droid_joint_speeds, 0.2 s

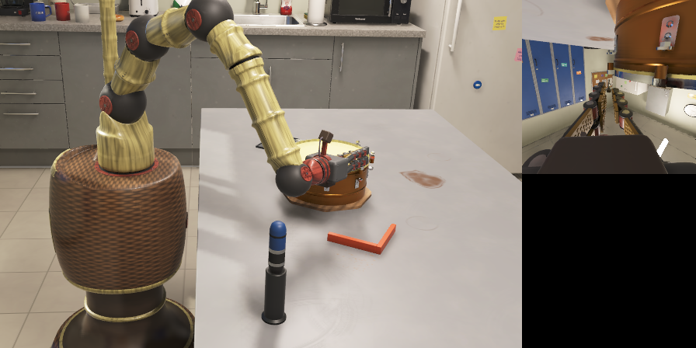R joints 44 32 28 87 89 86 30, 655 -224 155, 72 70 -7, -70 71 -6, 11. Torso joints 64. Base. Camera 264 -1623 694, 9 92 -39, 100 -8 3

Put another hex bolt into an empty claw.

[-0.02, 0.00, 0.02, 0.01, 0.01, -0.04, -0.08, 0.96, 0.000, 0.000, 0.000, 0.00]
